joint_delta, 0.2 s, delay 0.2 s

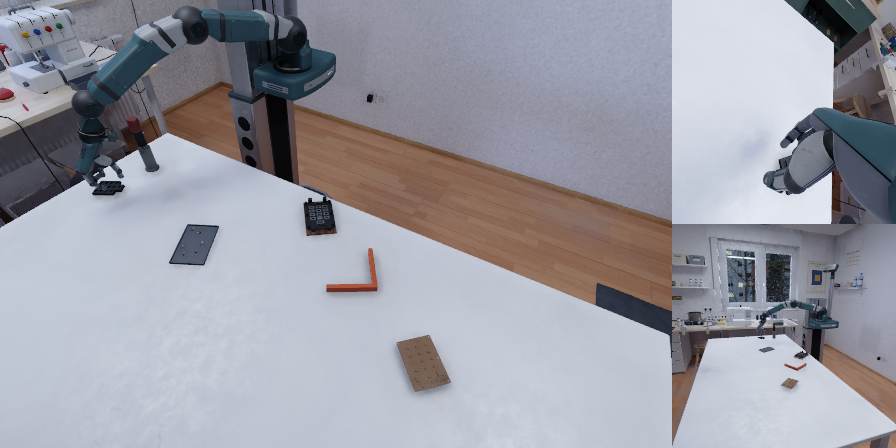R joints 111 70 50 43 0, -173 -660 75, 12 30 -95, -34 -88 -32, 27, tips 15 18 124, 15 76 125, 6 44 74. Torso joints 641. Base. Camera 855 -1069 780, -34 61 -71, 86 50 2

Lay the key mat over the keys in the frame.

R498498503499501501t500500500i500500500m500500500 B411500500
